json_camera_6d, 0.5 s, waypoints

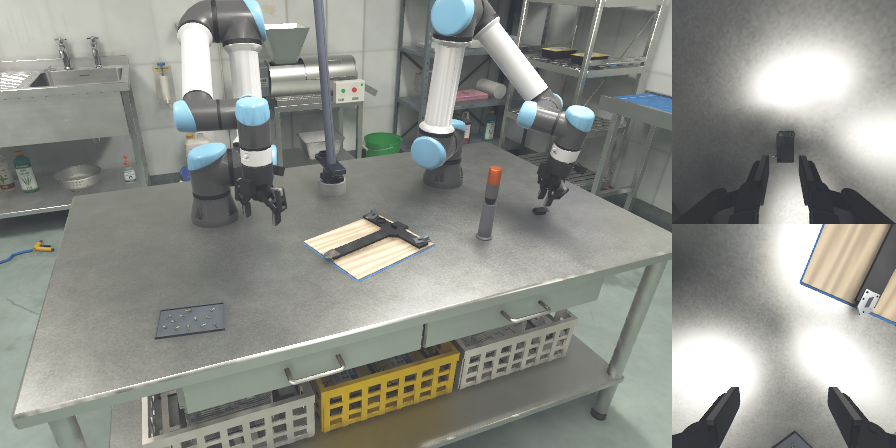R -191 -19 1209, 0 88 48, 87 24 -44, 85. L 665 -88 1491, -5 75 65, 18 65 -74, 32. Camera 700, 0 -88 -48
{"right": {"position": [-0.191, -0.019, 1.209], "rotation": [0.498, -0.414, 0.762, 0.867, 0.236, -0.438], "gripper": 0.085}, "left": {"position": [0.665, -0.088, 1.491], "rotation": [0.982, -0.084, 0.170, 0.183, 0.650, -0.737], "gripper": 0.032}}

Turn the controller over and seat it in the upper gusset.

{"right": {"position": [-0.191, -0.019, 1.209], "rotation": [0.499, -0.415, 0.761, 0.867, 0.236, -0.439], "gripper": 0.085}, "left": {"position": [0.662, -0.064, 1.511], "rotation": [0.982, -0.084, 0.170, 0.183, 0.650, -0.737], "gripper": 0.032}}
